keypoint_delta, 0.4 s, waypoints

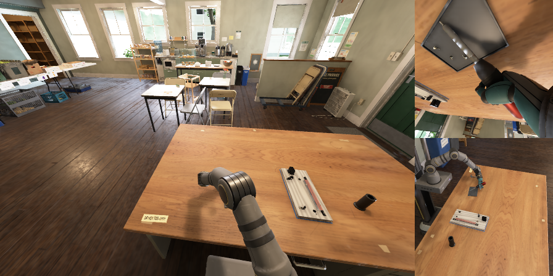R 165 664 510, 96 -7 28, -3 94 35, 0, tips 30 55 85, 17 30 60, 5 29 59. Base. Camera 732, 0 59 80, 100 0 0

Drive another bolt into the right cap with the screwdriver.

R502500498500500500500500500t498508495i501507483m499510487 B500500500
